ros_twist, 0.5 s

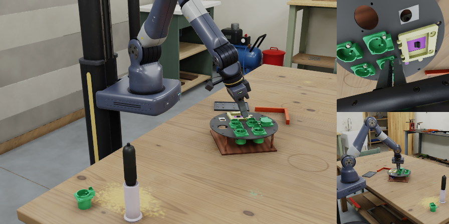R 523 -161 104, 29 18 -94, -51 86 1, 6. Base. Camera 808 -1482 652, -37 85 -38, 92 39 -2

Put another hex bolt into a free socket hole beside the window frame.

twist: {linear: {x: 0.002, y: -0.002, z: -0.003}, angular: {x: 0.01, y: 0.00, z: -0.01}}
gripper: {position: 0.003}
cmd_vel: {linear: {x: 0.000, y: 0.000}, angular: {z: 0.000}}
